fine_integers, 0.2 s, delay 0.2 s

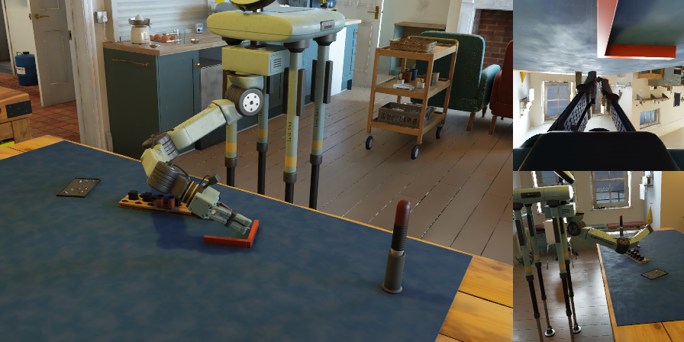R 714 325 73, -34 82 -46, -92 -39 -2, 6. Base. Camera 1723 986 707, -79 -49 -37, -53 85 2
71444,32473,7347,-19050,12394,11433,618,0,0,0

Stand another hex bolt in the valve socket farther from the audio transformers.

68478,27446,9807,-22489,8183,7410,371,-1,-1,0
